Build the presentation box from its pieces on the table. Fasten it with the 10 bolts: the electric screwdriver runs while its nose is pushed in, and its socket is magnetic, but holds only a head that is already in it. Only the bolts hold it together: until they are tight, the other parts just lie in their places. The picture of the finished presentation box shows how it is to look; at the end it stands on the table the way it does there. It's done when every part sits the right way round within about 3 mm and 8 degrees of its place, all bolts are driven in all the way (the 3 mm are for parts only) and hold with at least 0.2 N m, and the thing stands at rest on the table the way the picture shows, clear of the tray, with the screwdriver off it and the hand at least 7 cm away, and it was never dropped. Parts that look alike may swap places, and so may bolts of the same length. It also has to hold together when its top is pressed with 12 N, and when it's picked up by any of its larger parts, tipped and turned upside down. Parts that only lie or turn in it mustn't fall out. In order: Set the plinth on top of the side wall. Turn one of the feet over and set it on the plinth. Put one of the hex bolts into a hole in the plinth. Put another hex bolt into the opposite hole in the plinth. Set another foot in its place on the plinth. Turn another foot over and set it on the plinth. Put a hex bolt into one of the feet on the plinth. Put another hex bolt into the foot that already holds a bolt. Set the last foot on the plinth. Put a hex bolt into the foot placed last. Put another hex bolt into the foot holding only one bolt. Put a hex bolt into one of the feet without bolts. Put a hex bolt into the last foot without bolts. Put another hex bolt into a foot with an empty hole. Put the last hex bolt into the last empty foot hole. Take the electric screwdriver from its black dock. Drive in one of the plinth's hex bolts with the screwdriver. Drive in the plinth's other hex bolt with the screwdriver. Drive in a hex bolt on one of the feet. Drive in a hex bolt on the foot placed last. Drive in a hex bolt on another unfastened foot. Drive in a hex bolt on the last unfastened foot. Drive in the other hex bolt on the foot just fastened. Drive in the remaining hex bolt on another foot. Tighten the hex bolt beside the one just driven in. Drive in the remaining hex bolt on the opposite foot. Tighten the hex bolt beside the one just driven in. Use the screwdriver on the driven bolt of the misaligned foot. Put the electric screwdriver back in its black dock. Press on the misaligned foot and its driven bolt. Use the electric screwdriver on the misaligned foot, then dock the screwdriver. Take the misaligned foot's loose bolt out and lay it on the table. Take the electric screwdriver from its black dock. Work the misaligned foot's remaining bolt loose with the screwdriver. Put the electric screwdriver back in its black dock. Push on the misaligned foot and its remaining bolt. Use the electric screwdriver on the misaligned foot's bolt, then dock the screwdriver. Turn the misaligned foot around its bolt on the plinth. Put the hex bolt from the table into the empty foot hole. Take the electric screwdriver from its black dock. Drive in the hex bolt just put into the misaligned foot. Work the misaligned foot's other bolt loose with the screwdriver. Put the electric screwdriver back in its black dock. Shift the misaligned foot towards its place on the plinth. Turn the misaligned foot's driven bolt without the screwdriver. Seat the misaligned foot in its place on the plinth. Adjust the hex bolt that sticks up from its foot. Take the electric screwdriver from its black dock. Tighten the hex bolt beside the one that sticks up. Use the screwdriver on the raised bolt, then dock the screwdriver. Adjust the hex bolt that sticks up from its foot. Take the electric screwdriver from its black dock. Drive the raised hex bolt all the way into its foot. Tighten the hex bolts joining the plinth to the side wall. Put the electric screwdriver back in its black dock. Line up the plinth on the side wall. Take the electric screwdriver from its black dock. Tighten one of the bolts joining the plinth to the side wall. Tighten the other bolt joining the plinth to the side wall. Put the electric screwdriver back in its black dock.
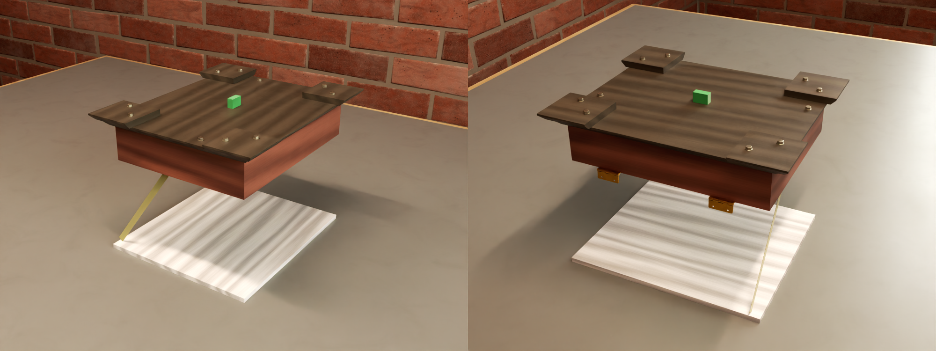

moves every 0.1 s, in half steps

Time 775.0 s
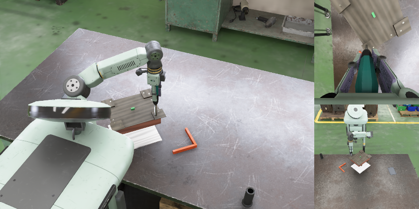C544 R493776558501600499520501598027e411745535

hold
hold
R500502500
R500512500
R500518500
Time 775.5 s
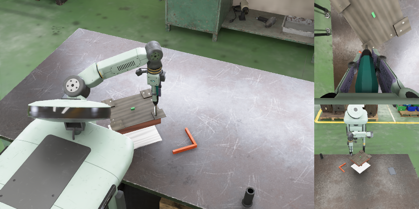C544 R493776557501600500520500598027e410745535

hold
hold
hold
hold
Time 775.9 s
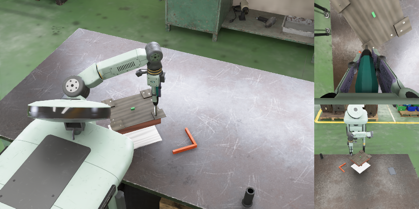C544 R493777557501600500520500598027e410745535

hold
hold
hold
R500506502
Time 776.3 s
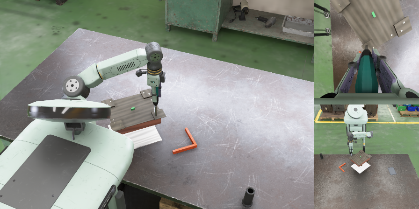C544 R493777557501600500520500598027e410745535

R500498502
R500492500
R500492500
hold
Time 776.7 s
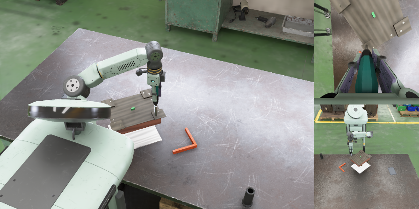C544 R493776558501600499520500598027e410745535

R500496500
R500498500
hold
hold
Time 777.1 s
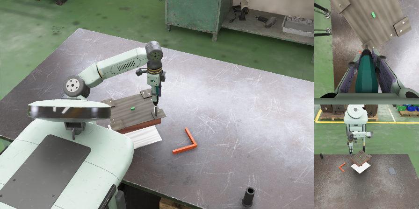C544 R493776558501600499520501598027e410745535

hold
hold
hold
R500496500
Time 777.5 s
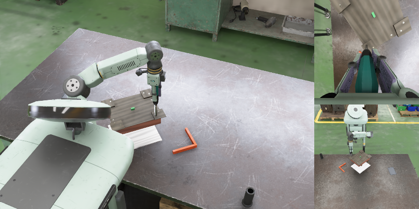C544 R493776558501600499520501598027e410745535

R498494500
R500492500
R500490500
R500492498
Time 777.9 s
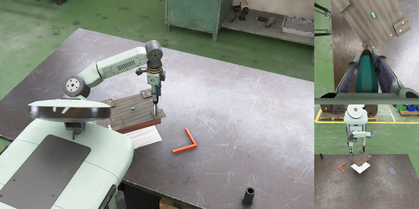C544 R493775558501600499520500598027e411744534

R500494498
hold
hold
R500498500
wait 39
R498494498
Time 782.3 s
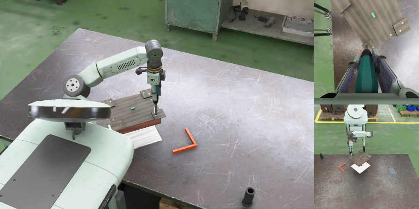C544 R493774557501600499520500598027e411744534

R491490497500498500500
R474486488500496500500
R452486478500492500500
R424490468500490500500
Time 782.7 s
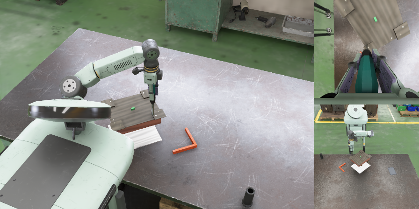C544 R488772555501600500517500599027e406743532

R406494461498490500500e416512462
R397498457498492502500
R397498455498492502500
R405498457498490502500e420506437
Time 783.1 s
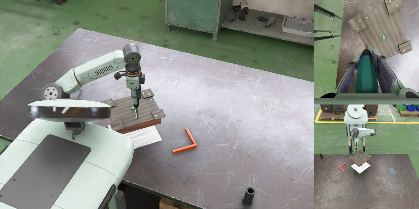C544 R468772547501600500511500599027e388746523

R410496461498488502500
R434496471498490502500
R458496483498494500500
R483498493
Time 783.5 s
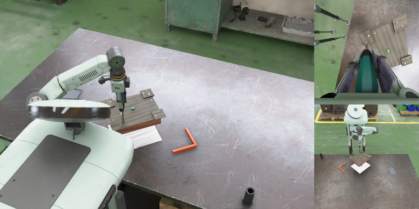C544 R454771541501600500504500600027e376747512

hold
R500498500500500502500
R500498500
hold
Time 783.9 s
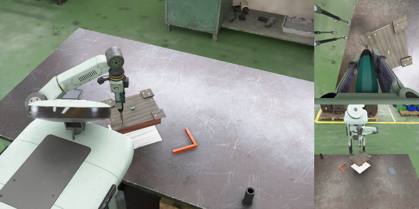C544 R453771541500600500504500600027e376747512

hold
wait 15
R498500500
R496502501
R492504501500500498500
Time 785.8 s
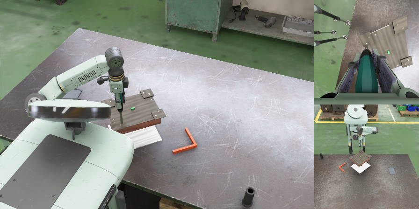C544 R453772541500600500504500600027e376748512

R492504499
R492504499e490500488
R492506499
R494506501e492496487
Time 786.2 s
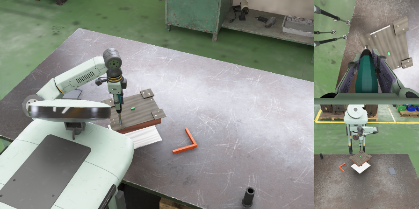C544 R451773541501600499504500600027e374748510

R496506501
R498506500
R500506500
R500504500
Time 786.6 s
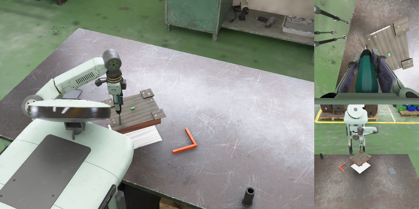C544 R451774541501600500504500600027e373748509

R500506500
R500508500
R500508500
R500508500
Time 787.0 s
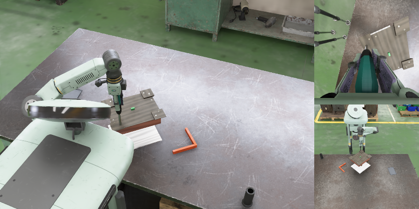C544 R451775541501600500504500600027e373748509

hold
R500506500
hold
hold
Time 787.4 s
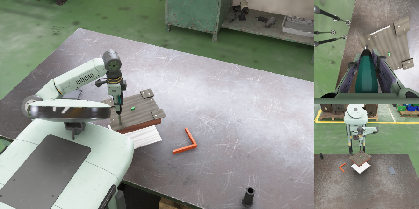C544 R451775541501600500504500600027e373749509

hold
R498506500
hold
hold
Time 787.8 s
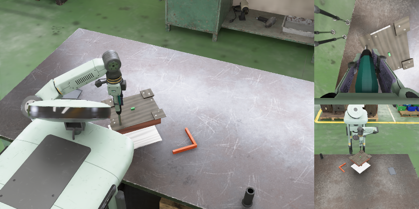C544 R451775541502600500504500600027e373749509

R500506502
hold
hold
R500506500
